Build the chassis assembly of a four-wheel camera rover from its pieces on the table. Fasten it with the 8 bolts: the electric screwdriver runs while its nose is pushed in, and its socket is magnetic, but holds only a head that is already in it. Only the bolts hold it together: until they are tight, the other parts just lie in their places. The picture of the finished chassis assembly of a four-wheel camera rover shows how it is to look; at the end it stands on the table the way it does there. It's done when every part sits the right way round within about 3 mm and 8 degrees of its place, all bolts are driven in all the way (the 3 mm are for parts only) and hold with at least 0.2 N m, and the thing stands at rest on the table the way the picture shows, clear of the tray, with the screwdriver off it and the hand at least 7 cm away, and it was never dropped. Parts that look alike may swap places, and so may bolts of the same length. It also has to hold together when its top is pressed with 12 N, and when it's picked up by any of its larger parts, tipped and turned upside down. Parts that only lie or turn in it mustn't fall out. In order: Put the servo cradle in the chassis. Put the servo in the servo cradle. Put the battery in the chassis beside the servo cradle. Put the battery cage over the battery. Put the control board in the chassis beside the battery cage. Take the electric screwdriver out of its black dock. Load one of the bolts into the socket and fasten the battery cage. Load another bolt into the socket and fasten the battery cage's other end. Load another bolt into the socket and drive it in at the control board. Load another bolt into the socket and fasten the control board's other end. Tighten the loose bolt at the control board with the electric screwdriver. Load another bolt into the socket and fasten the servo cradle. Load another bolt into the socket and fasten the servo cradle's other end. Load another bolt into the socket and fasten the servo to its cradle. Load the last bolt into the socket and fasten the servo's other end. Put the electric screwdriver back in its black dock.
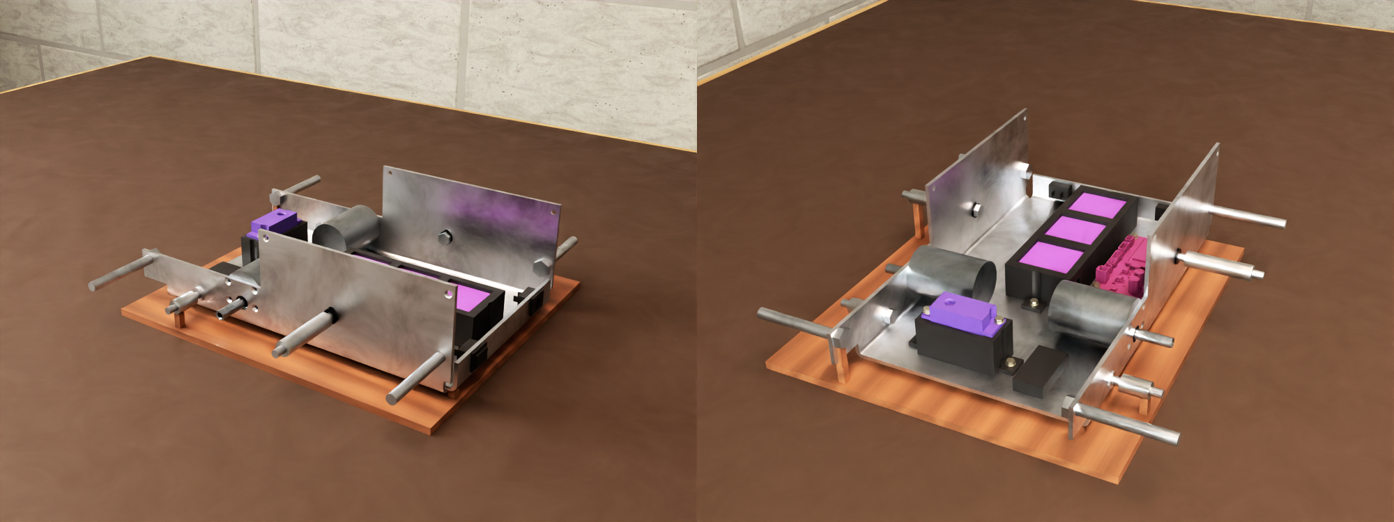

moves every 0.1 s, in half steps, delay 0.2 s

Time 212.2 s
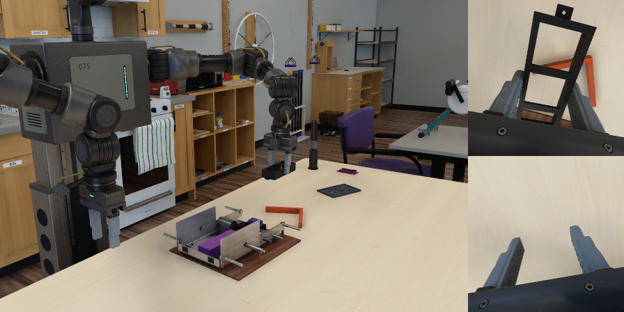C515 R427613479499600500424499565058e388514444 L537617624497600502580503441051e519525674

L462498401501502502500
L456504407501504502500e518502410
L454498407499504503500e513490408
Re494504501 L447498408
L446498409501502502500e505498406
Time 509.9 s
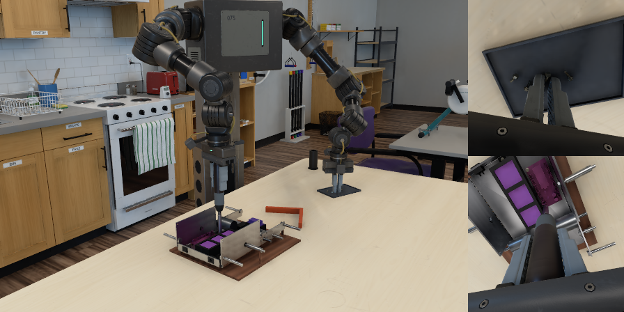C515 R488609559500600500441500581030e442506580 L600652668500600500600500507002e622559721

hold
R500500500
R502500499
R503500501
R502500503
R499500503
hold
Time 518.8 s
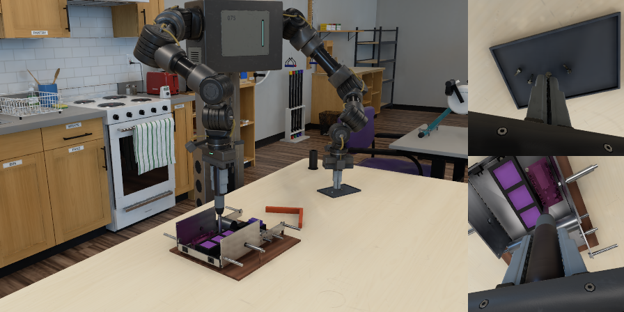C515 R488611558500600500441500581030e443508581 L599647667500600499600500503002e624557721

L474470476490552506500
L475478473487556505500
R498508501 L474484471487556505500
L474488471486556504500
L473490470483556503500
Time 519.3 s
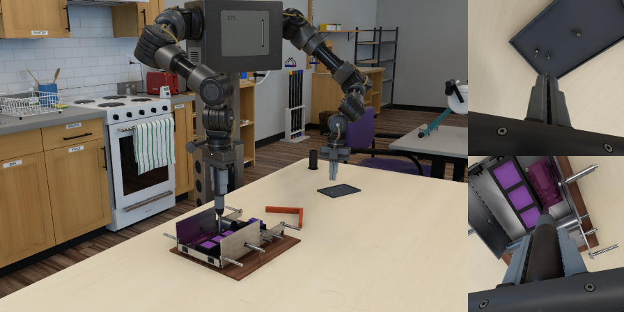C515 R488612558500600500441500581030e443508581 L593637661493599491592503460002e628553719

L473492470482554501500
L473492470481554500500
L473494470480556498500
L474494469479556496500
R500508500 L473494470479554496500
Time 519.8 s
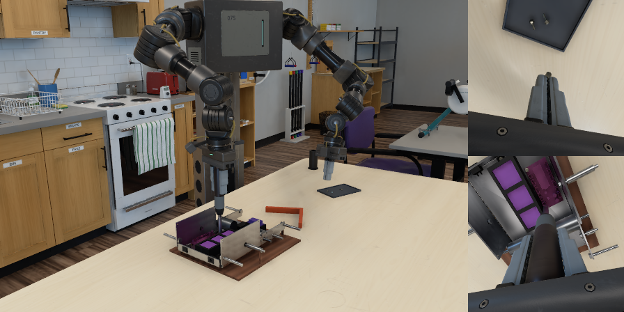C515 R488612558500600500441500581030e443508581 L586635654485597481560494420002e628551717

L474494471479552496500
R498508501 L472496473478554494500
L474496471477554493500e502492487
L474496471476552491500
L475494473474552492500
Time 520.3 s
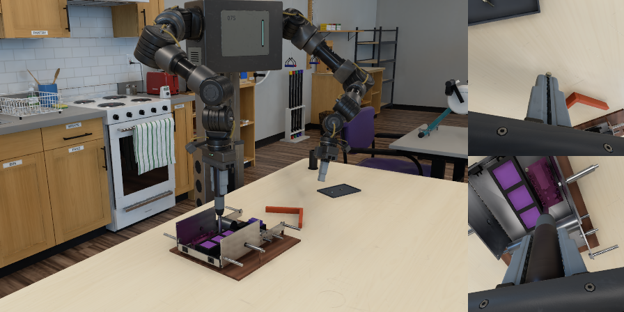C515 R488612558500600500441500581030e443508581 L579634646477593472513475404002e628551715

L475496473473552490500
L475496473472550489500
R500508500 L474496471474550488500
L474494471473550486500
R498508501 L473494470471550487500
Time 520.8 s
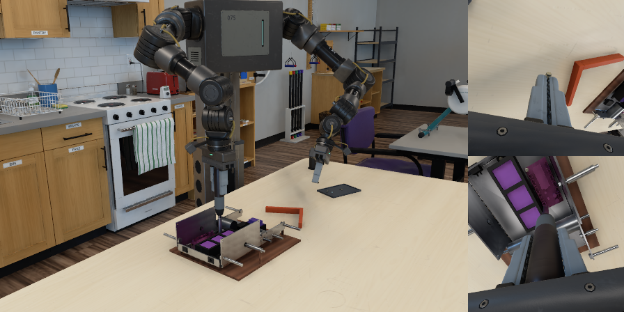C515 R488612558500600500441500581030e443508581 L573633640471589464471456415002e628550712

R498508501 L473496470470548485500
L474496469469546483500
L475496470469546483500
L474496471469546483500
L475496473468546482500
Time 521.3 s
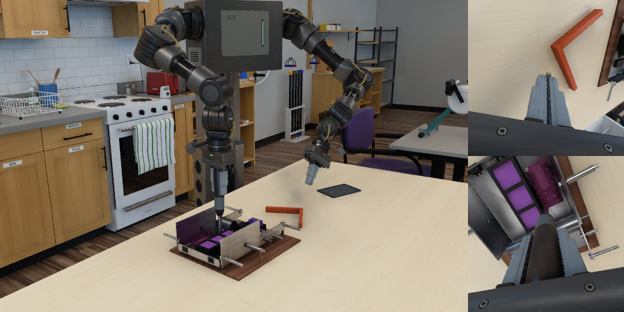C515 R488613558500600500441500581030e443508581 L565631631464582455430444456002e626549708

L477494474465544481500
L477494474465542481500e496494481
R500508500 L476494475464542479500
L475494473463542478500
R498508501 L473494470465540477500
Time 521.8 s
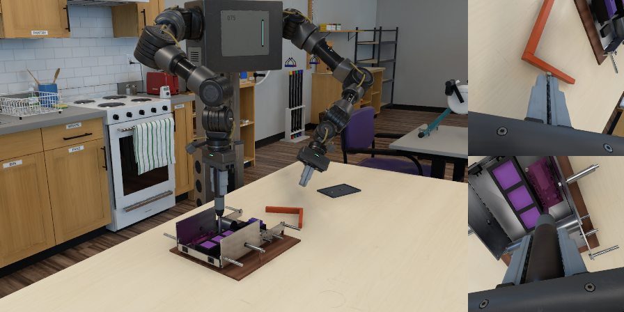C515 R488613559500600500441500581030e443509581 L558630624457574448412452505002e625549703

L474496471466538478500
L477496477466534478500
L479496480470528481500
L481496484474524483500
L484496484477520486500
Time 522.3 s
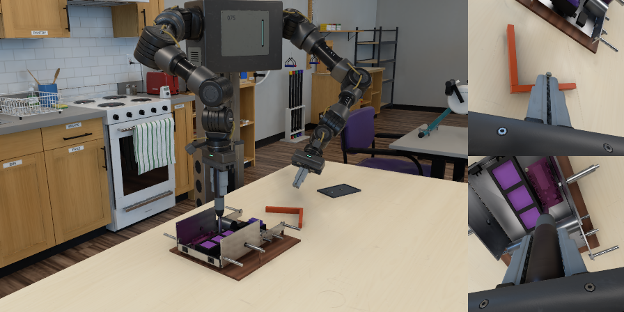C515 R488613558500600500441500581030e443509581 L551629617452565442415479548002e621549698

L488496484481516488500
L491498489488512491500
L493498492491510493500
hold
hold
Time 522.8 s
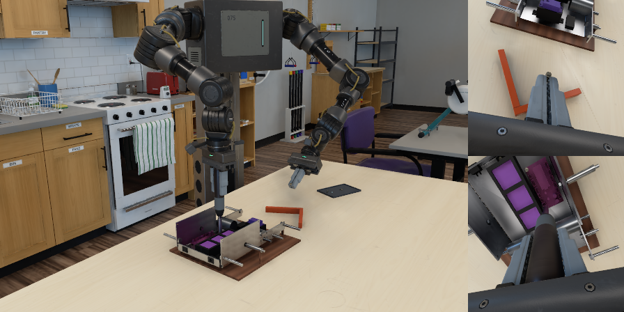C515 R488613558500600500441500581030e443509581 L548628614449560439422498563002e619549695

L499502498500500500500
hold
L500500500
hold
hold
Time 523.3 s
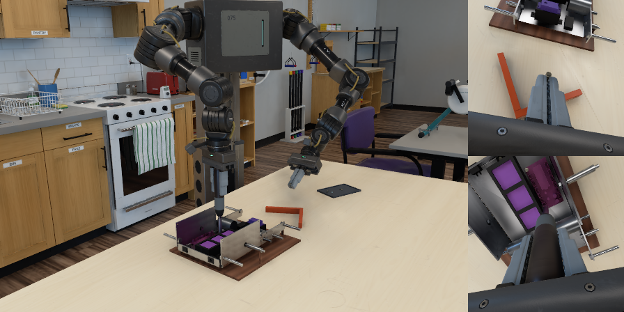C515 R488613558500600500441500581030e443509581 L547628613449560439423500564002e618549694

hold
hold
hold
hold
hold
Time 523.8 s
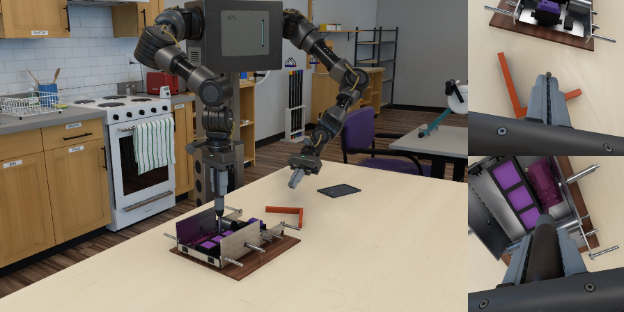C515 R488613558500600500441500581030e443509581 L548627614449560439423500564002e618549694

hold
hold
hold
hold
hold
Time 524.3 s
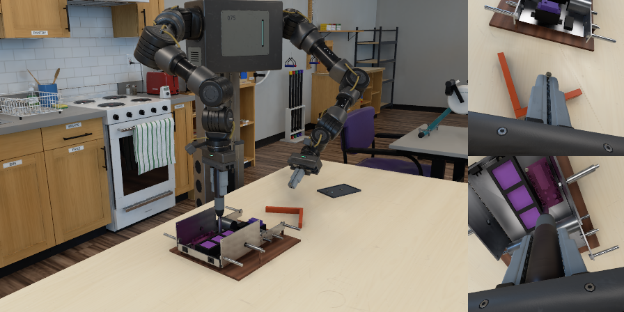C515 R488613558500600500441500581030e443509581 L548628614449560439423500564002e618549694

hold
hold
hold
hold
hold
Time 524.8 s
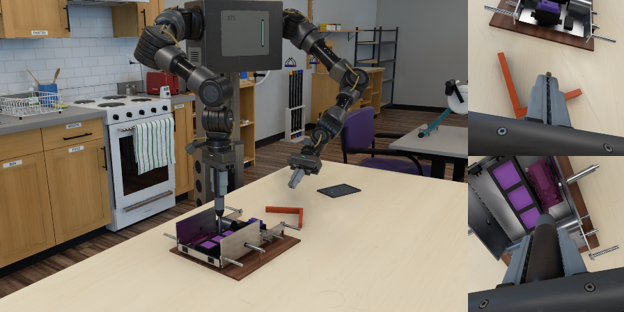C515 R488613558500600500441500581030e443509581 L548628614449560439423500564002e618549694

hold
hold
hold
hold
hold
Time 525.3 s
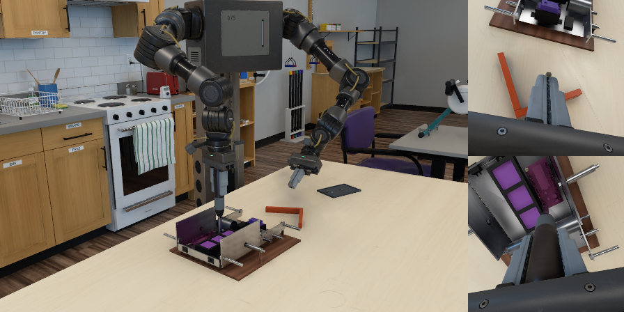C515 R488613558500600500441500581030e443509581 L548628614449560439423500564002e618549694

hold
hold
hold
hold
hold
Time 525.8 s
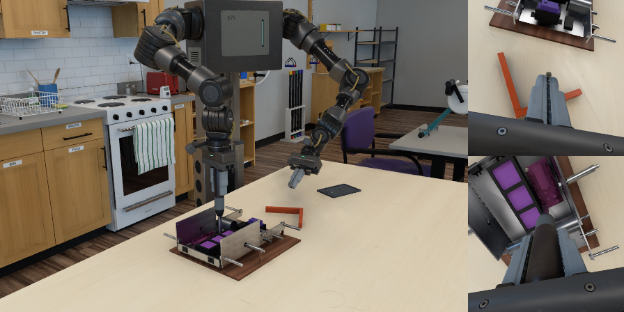C515 R488613558500600500441500581030e443509581 L548628614449560439423500564002e618549694

hold
hold
hold
hold
hold
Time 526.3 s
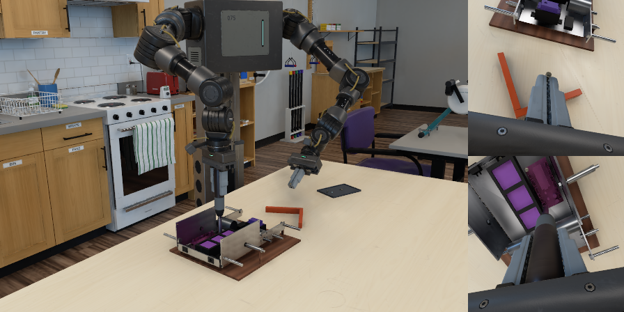C515 R488613558500600500441500581030e443509581 L548628614449560439423500564002e618549694

hold
hold
hold
hold
hold
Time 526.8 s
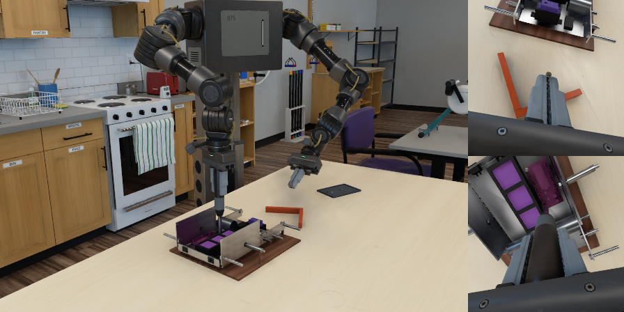C515 R488613558500600500441500581030e443509581 L548628614449560439423500564002e618549694

hold
hold
hold
hold
hold
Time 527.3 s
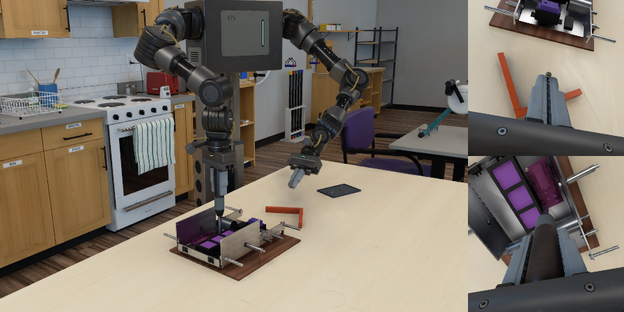C515 R488613558500600500441500581030e443509581 L548628614449560439423500564002e618549694

hold
hold
R498500501
R499488503
R495476496
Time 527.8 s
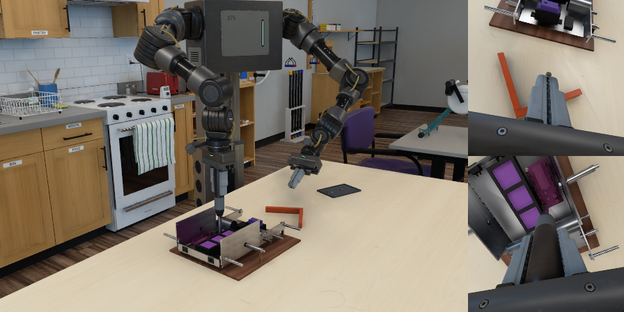C515 R488613559500600500441500581030e443509581 L548628614449560439423500564002e618549694

R488462488
R475462470
R459478455
R455494448
R460500449
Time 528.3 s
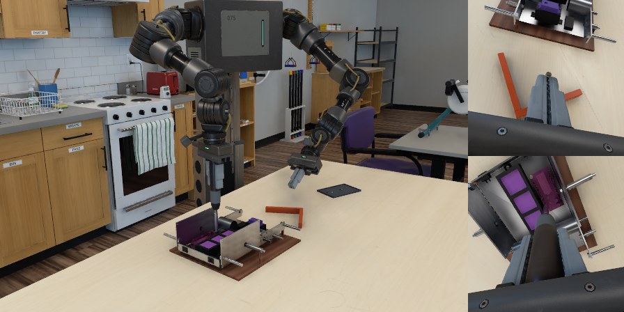C515 R485606554500600500441499581030e440505580 L548627614449560439423500564002e618549694

R468502458e502496499
R474506469 L500500500
R484508481
R494510494
R500508500
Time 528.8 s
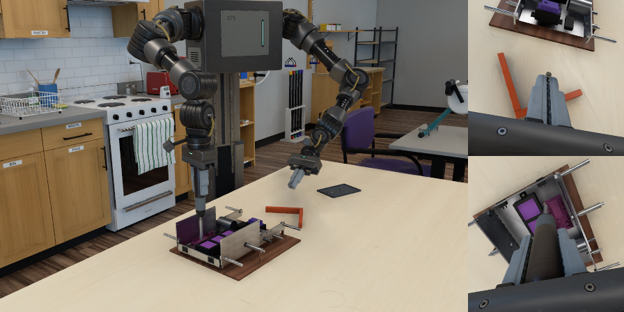C515 R476607544500600501441499581030e439504580 L547628613449560439423499564002e618549694

hold
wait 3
R500498500
hold
hold
hold
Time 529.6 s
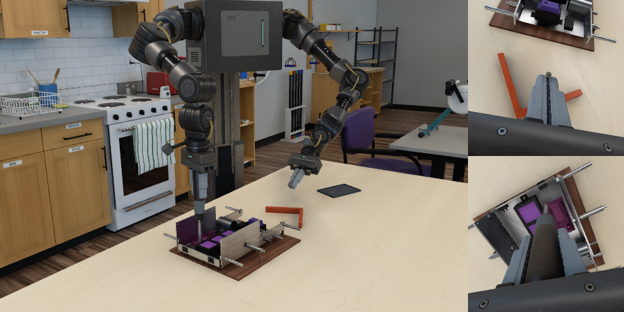C515 R475609543500600500441500581030e440506580 L548628613449560439423500564002e618549694

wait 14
R501502502
R501506502
R501506502
R502502499
R502500499
R503498501
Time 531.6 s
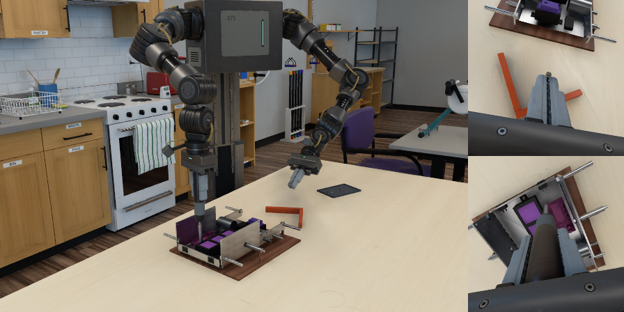C515 R475610543500600500441500581030e440507580 L548628613449560439423500564002e618549694

R502498503
R500498504
R498498504
R497498502
R497498499
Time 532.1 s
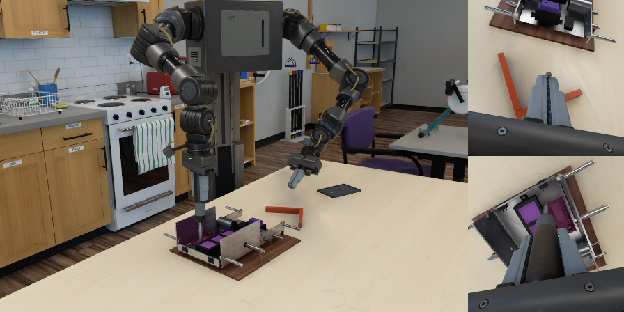C515 R475611543500600500441500581030e441507580 L548628613449560439423499564002e618549694

R499498498
R500500500
R501502502
R502504503
R501508502
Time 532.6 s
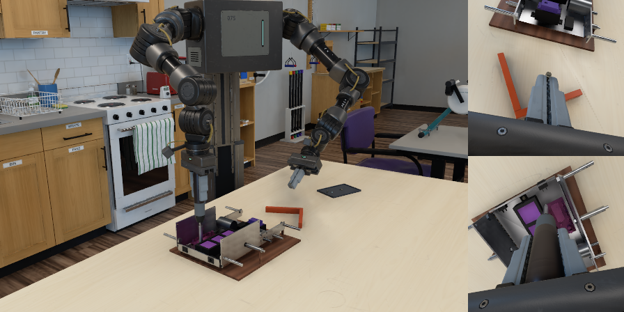C515 R475611543500600501441500581030e440507581 L548628613449560439423500564002e618549694

R501510502
R500510500
R501508502
hold
hold
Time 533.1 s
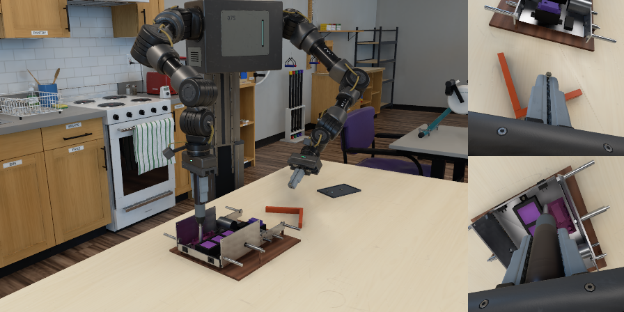C515 R475612543500600500441500581030e441508581 L548628613449560439423500564002e618549694

R498506501
hold
hold
R501506502
R501508502
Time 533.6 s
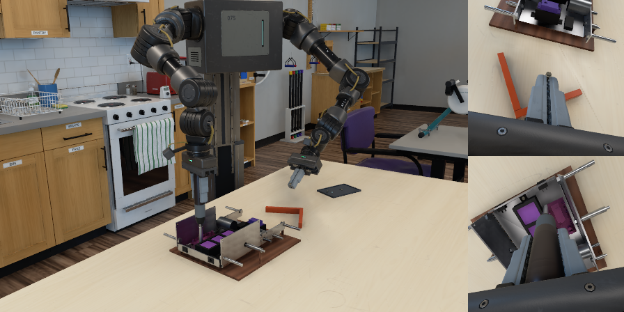C515 R475612543500600500441500581030e441508581 L548628614449560439423500564002e618549694

hold
hold
hold
R498508501
hold
